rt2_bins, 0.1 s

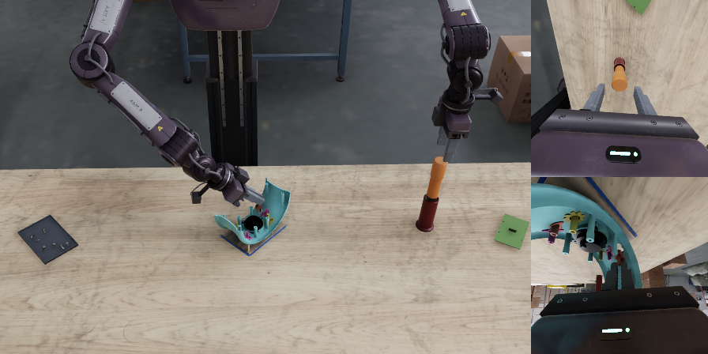R 401 83 73, -17 69 -70, -96 -28 -3, 6. L 436 533 265, 0 -1 -100, 100 0 0, 53. Base. Camera 1567 87 1176, -75 1 -66, 1 100 0

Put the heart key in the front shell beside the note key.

0 128 128 126 128 128 128 255 128 128 128 128 128 128 132 128 128 128
